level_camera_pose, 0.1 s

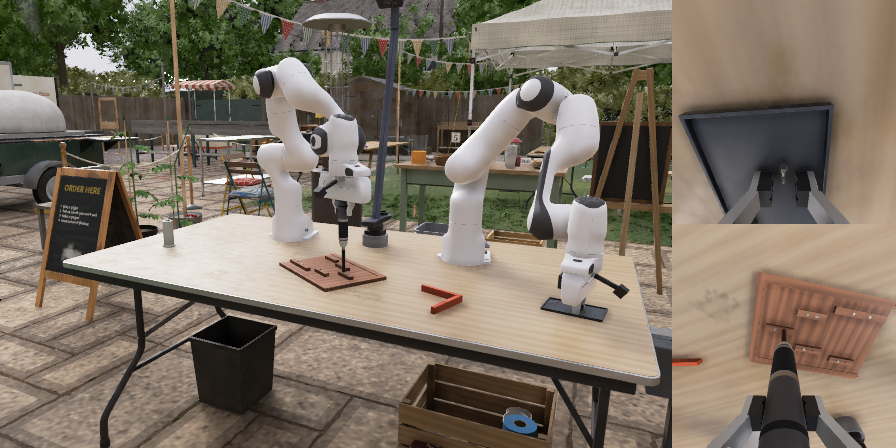R 23 294 1532, 0 100 -1, -67 1 74, 30. L 632 496 1253, 0 100 0, -64 0 -77, 18. Camera 511, 0 21 98, 100 0 0
R506573633500600499433501574030 L658624563500600500436500423018

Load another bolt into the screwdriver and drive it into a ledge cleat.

R506574633500600499433501574000
